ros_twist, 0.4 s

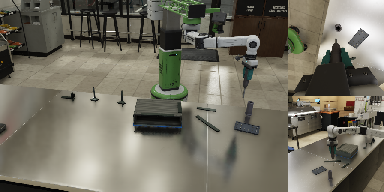R 969 103 278, -1 1 -100, 100 0 -1, 33. Base. Camera 2322 -1020 965, -85 26 -45, 30 95 -1

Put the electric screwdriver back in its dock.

twist: {linear: {x: 0.052, y: 0.107, z: -0.010}, angular: {x: 0.00, y: -0.01, z: 0.17}}
gripper: {position: 0.001}
cmd_vel: {linear: {x: 0.000, y: 0.000}, angular: {z: 0.000}}
